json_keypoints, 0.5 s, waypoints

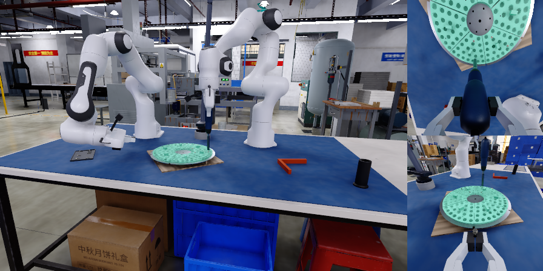R 493 -209 104, -46 87 -17, 88 47 0, 2. L 370 112 221, 0 1 -100, -97 -25 0, 36. Camera 1406 326 380, -95 -21 -24, -22 97 1
{"right": {"points": [548.1, -313.5, 124.2, 483.3, -214.0, 103.8, 502.5, -203.9, 103.8]}, "left": {"points": [370.4, 111.2, 340.7, 343.3, 105.2, 220.6, 397.6, 119.3, 220.8]}}

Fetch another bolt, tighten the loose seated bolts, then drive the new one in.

{"right": {"points": [548.1, -313.8, 124.3, 484.1, -213.9, 103.9, 501.8, -204.5, 103.9]}, "left": {"points": [369.2, 111.3, 335.5, 346.9, 106.4, 215.4, 392.0, 118.1, 215.6]}}
